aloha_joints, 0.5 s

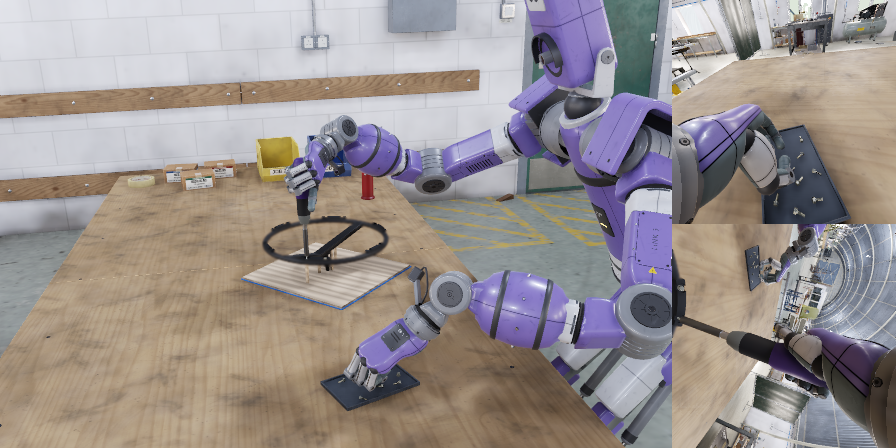R joints 86 32 -29 83 81 -55 -105, 712 -132 263, 91 17 -38, -19 98 -2, 0, tips 65 96 79, 21 39 87, 5 32 76, -11 27 63. L joints 56 46 -30 100 32 -59 66, 596 248 20, 18 -38 -90, -90 -43 0, 5, tips 17 -32 106, 18 -61 108, 6 -44 74, -10 -40 66. Torso joints 361. Base. Camera 765 1236 646, -12 -94 -32, -99 14 -4
[0.969, 0.798, -0.515, 1.745, 0.559, -1.025, 1.155, 0.05, 0.017, -0.032, 0.106, 0.018, -0.061, 0.108, 0.006, -0.044, 0.074, -0.010, -0.040, 0.066, 1.494, 0.561, -0.498, 1.453, 1.415, -0.957, -1.829, 0.00, 0.065, 0.096, 0.079, 0.021, 0.039, 0.087, 0.005, 0.032, 0.076, -0.011, 0.027, 0.063, 0.361, 0.000, 0.000, 0.000]

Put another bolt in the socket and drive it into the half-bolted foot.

[0.970, 0.796, -0.516, 1.742, 0.559, -1.026, 1.154, 0.05, 0.017, -0.032, 0.106, 0.018, -0.060, 0.108, 0.006, -0.044, 0.074, -0.010, -0.040, 0.066, 1.481, 0.554, -0.500, 1.436, 1.419, -0.949, -1.852, 0.00, 0.064, 0.096, 0.080, 0.021, 0.039, 0.079, 0.005, 0.035, 0.067, -0.011, 0.030, 0.057, 0.361, 0.000, 0.000, 0.000]
